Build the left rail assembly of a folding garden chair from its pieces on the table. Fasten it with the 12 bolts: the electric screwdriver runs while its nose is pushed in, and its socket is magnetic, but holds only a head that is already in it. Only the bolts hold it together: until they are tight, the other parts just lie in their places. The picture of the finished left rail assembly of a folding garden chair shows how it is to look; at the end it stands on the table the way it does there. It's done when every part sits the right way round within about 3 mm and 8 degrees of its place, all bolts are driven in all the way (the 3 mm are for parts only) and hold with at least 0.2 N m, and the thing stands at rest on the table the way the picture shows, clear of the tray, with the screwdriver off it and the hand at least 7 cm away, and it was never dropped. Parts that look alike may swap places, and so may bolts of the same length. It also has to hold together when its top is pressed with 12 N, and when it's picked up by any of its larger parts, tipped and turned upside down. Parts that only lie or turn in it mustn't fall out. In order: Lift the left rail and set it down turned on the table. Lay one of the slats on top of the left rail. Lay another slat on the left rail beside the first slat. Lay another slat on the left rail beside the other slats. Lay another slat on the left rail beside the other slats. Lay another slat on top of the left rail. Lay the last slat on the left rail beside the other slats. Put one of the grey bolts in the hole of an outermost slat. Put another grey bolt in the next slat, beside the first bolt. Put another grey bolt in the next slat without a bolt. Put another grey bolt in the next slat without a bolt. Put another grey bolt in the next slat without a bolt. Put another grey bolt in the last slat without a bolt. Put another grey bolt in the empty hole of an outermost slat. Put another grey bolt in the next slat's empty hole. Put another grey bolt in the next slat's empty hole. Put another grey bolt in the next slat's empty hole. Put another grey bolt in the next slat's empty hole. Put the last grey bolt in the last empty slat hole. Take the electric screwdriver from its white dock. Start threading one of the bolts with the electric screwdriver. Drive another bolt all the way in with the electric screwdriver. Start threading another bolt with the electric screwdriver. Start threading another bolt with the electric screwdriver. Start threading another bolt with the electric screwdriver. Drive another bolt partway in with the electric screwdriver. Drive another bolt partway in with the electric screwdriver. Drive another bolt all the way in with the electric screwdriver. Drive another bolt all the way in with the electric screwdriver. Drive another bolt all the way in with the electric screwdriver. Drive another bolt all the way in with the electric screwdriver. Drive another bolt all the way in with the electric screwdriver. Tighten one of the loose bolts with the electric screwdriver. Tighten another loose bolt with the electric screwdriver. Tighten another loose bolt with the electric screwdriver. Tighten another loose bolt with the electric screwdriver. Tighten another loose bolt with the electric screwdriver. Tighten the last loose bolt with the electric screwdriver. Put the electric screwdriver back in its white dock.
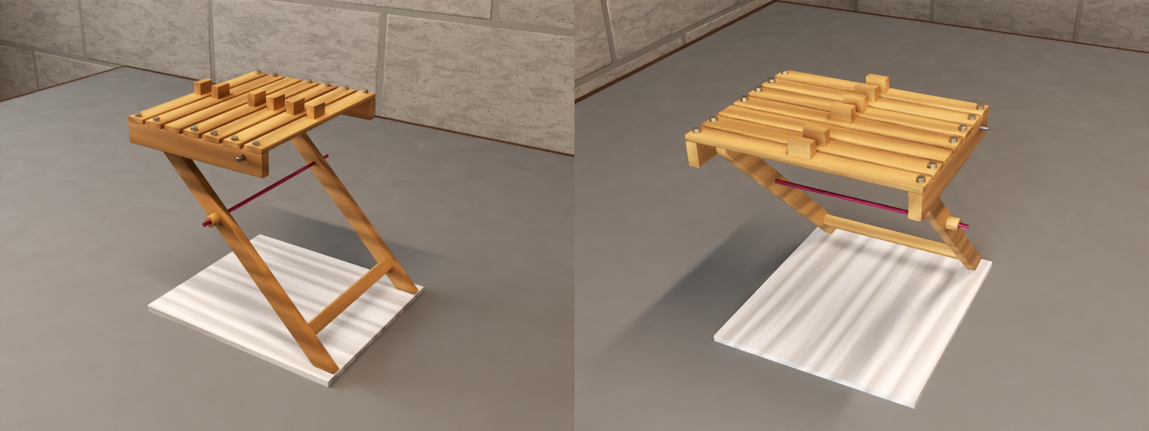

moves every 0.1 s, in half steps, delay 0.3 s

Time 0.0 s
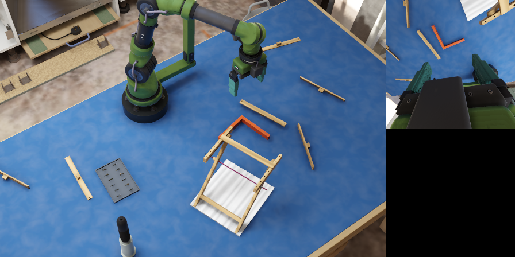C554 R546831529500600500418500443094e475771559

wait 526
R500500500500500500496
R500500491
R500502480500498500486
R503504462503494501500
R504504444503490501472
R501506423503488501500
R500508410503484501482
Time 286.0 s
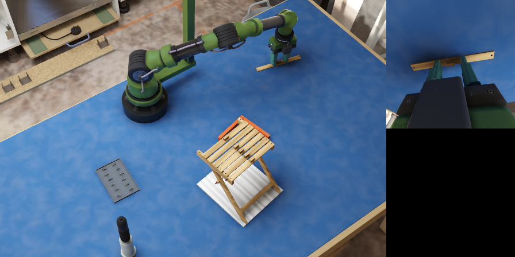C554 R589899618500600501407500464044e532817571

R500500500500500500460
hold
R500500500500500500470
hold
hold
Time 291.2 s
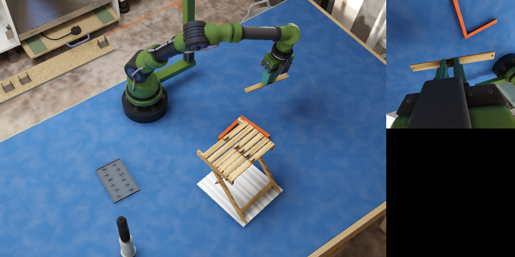C554 R568859557480598499418482446017e507789543

R457442421502500490500
R454448420502498490500
R449454418502496490500
R445464413500494489500
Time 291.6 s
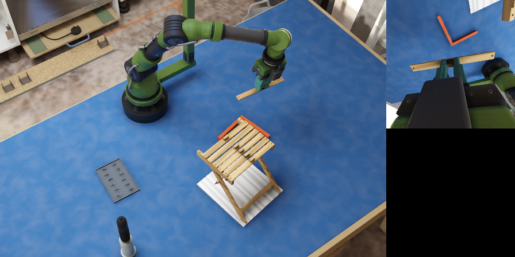C554 R559846540486599503416490446017e492781540

R440476413498492490500
R438488413499490492500e454488509
R435496415499488492500
R429504417498486494500
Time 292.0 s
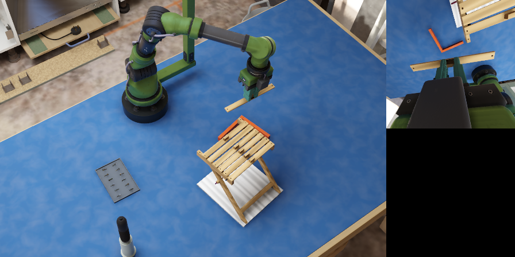C554 R548837522494600503418497443017e479775542

R430514424496484495500
R439528439495486498500
R455536456497490499500
R477534477
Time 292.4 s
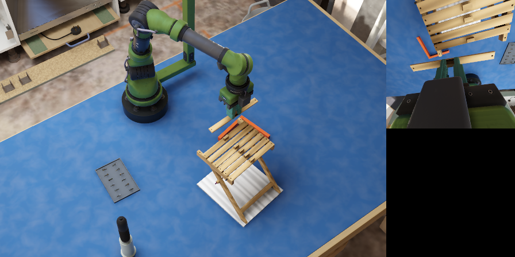C554 R533837504500600502424501436017e470772545

R492526492
R500514500
hold
hold
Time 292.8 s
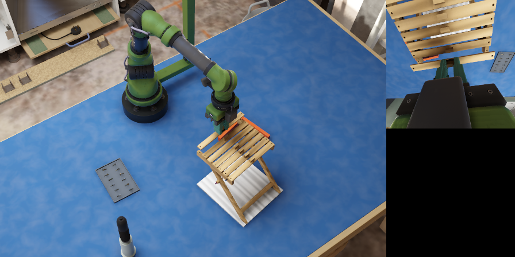C554 R526844496501600500428501431017e467772545

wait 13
R500508500
R500516500
R500518500501500502500
R499514498
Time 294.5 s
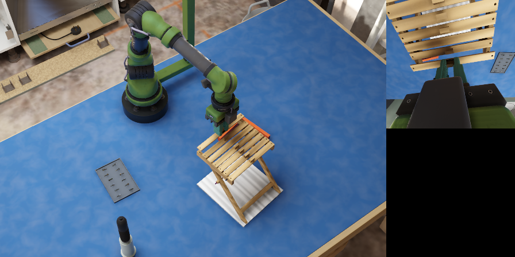C554 R526845496501600500427501431017e467772545

R499510498
R500508500
hold
hold
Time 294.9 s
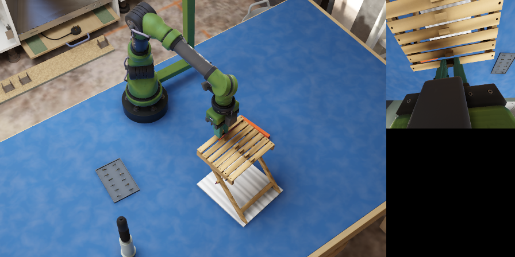C554 R526848496500600501427500431017e467773543

hold
hold
hold
R500500500500500500514
R500500500500500500513
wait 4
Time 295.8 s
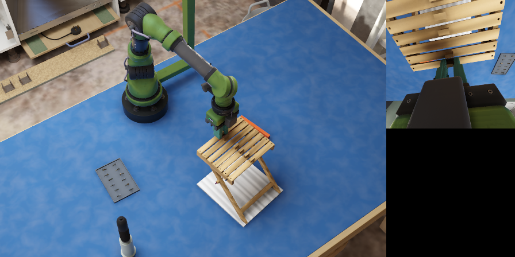C554 R526849496500600501427500431017e467773543

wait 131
R500496500
R497486499
R492472497
R481456491500498500500
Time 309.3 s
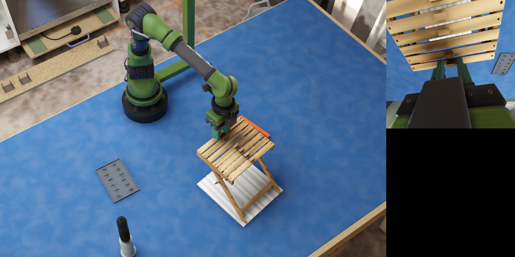C554 R526849496500600501427500431030e467773543

R461452484501496502497
R431468478502492504507
R409490472503486503504
R403510468506478499500
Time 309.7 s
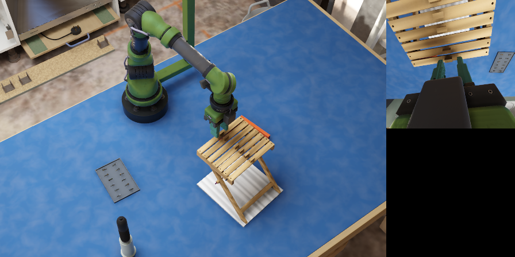C554 R524843495500600500428500431030e467772545

R409530466507470497490
R421552465507462495494
R435570465505454491500
R444580468505448487500e472512456
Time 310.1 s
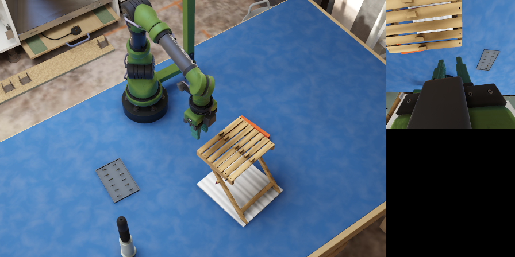C554 R506840489499600503435501424027e463771551

R450586471503444486494
R450588476501442487500
R444582483500440485491e478516459
R432574490497440484500e485512471
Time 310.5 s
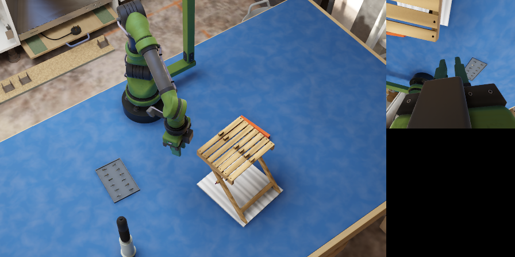C554 R492854482504600508464509407021e459772545

R422564497496440486500e488508483
R413552505494446487500e489506490
R409548511493452488500e489504494
R410550518491458489500e488504492
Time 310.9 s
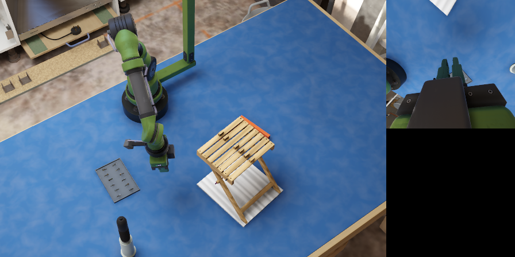C554 R479872478511599511507510401012e454775536

R421554519492466492500
R445558515494476496500e483514475
R471556508497486497500
R488544503
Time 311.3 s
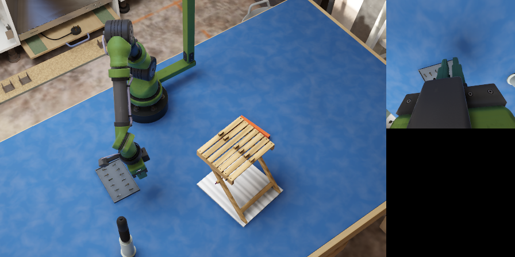C554 R460883480516598511543503410012e451777533

R496526500
hold
R500502500
hold
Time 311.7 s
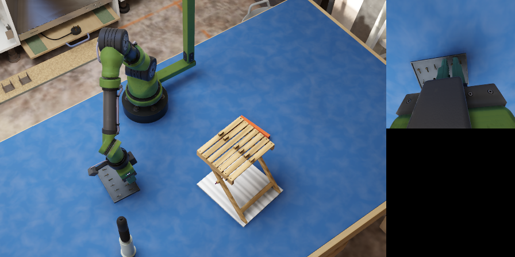C554 R452894482518598511553500415012e447780528

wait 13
R500502500
R500506500
R499512498500502500500
R499514498
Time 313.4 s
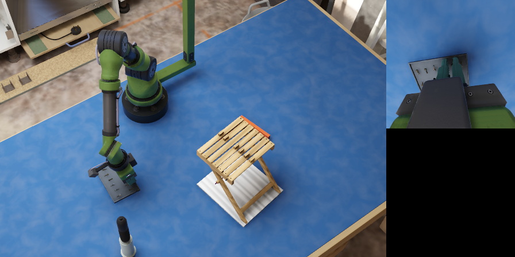C554 R452896482517598510553500415012e447781527

R499514498500502500500
R499512498
R500508500
R500504500
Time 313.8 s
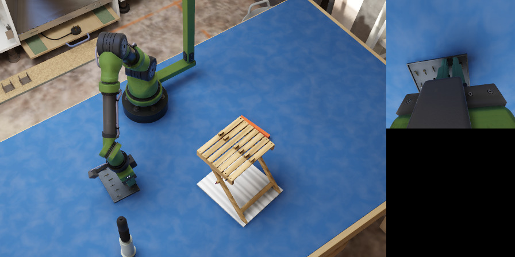C554 R452898482517598510552500415012e447782525

hold
R500502500500500500488
hold
hold
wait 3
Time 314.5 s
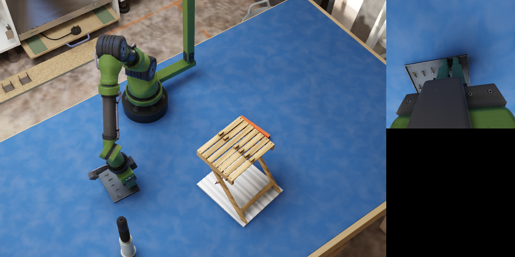C554 R452899481517598510552500414012e446782524

hold
hold
hold
hold
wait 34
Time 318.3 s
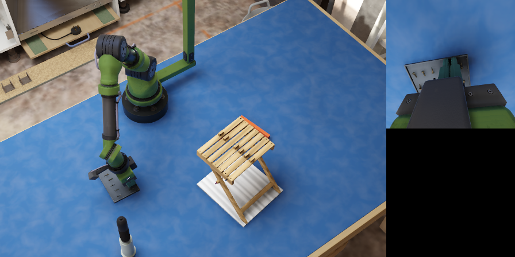C554 R452899481517598510552500414006e446782524

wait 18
R502494499
R502482499
R510462498501502497500
R525446491502504495500
R552446484505506487500
R579456476510510478500
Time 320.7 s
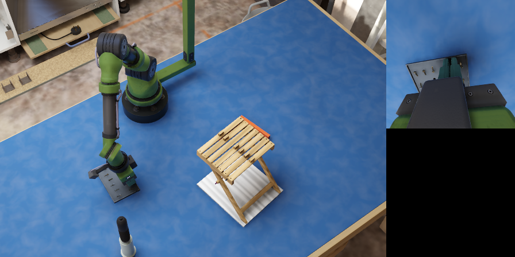C554 R452897481518598510552500414006e447782525

R595464472512512473500
R600466469513512470500
R602462469514512468500
R601458471515512465500
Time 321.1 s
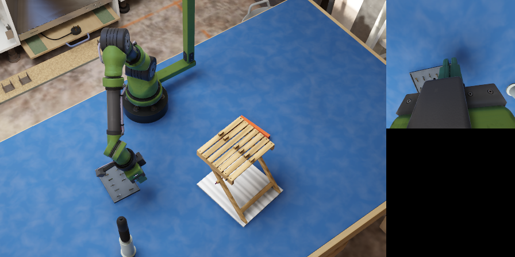C554 R465886477529595514546498411006e449779528

R598450468515512465500
R591444465513514464500
R584436461512516462500
R576428458513516459500
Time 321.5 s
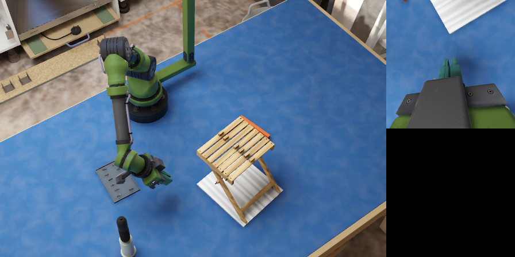C554 R487878471552583520538498408006e449783522

R565420454513514459500
R557414451510514458500
R556412454511510456500
R558410462512506453500
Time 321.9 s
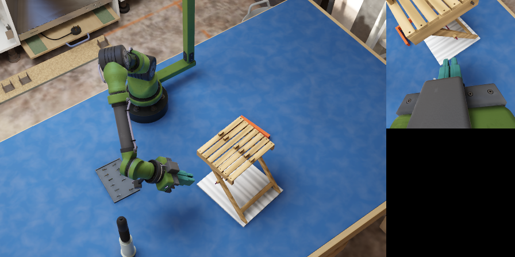C554 R504863463575563521528499404006e448787517

R568418477514500448500
R577432492517494444500
R575466507515488450500
R562500517512486462500
